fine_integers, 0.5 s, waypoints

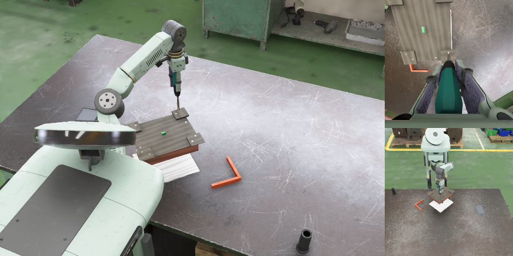R 806 60 347, 0 0 -100, 73 68 -1, 27. Base. Camera -470 -560 1448, 67 29 -69, 39 -92 -1
80568,5978,34705,-12560,-28772,81,2670,0,0,0

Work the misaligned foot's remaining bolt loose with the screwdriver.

80028,6382,34307,-12538,-28799,59,0,0,1,0
